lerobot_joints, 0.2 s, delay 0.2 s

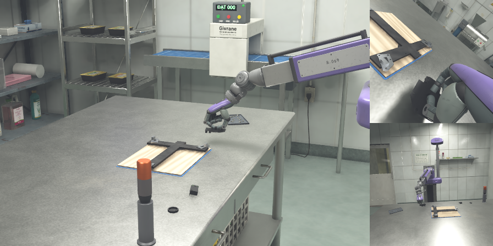R joints 17 72 107 30 -43 -42, 690 -106 45, -2 9 -100, 98 18 0, 0, tips 18 38 104, 19 56 103, 7 33 74, -8 30 67, -17 31 60. Torso joints 684. Base. Camera 56 1738 652, 37 -89 -28, -92 -38 -1
{"j1.pos": 16.6, "j2.pos": 72.0, "j3.pos": 107.0, "j4.pos": 29.7, "j5.pos": -43.2, "j6.pos": -41.9, "grip.pos": 0, "thumb_x.pos": 17.8, "thumb_y.pos": 37.5, "thumb_z.pos": 103.8, "index_x.pos": 19.1, "index_y.pos": 56.3, "index_z.pos": 103.4, "middle_x.pos": 6.6, "middle_y.pos": 33.1, "middle_z.pos": 74.1, "ring_x.pos": -7.9, "ring_y.pos": 29.7, "ring_z.pos": 67.1, "little_x.pos": -17.1, "little_y.pos": 31.3, "little_z.pos": 59.7, "t1.pos": 684.4, "forward.pos": 0.0, "left.pos": 0.0, "turn_left.pos": 0.0}

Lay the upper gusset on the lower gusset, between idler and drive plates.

{"j1.pos": 10.4, "j2.pos": 72.1, "j3.pos": 100.1, "j4.pos": 9.3, "j5.pos": -35.5, "j6.pos": -7.4, "grip.pos": 0, "thumb_x.pos": 17.7, "thumb_y.pos": 40.3, "thumb_z.pos": 102.5, "index_x.pos": 19.4, "index_y.pos": 52.7, "index_z.pos": 101.4, "middle_x.pos": 6.5, "middle_y.pos": 32.4, "middle_z.pos": 74.7, "ring_x.pos": -8.1, "ring_y.pos": 29.9, "ring_z.pos": 65.8, "little_x.pos": -15.9, "little_y.pos": 30.7, "little_z.pos": 61.1, "t1.pos": 684.5, "forward.pos": 0.0, "left.pos": 0.0, "turn_left.pos": 0.0}
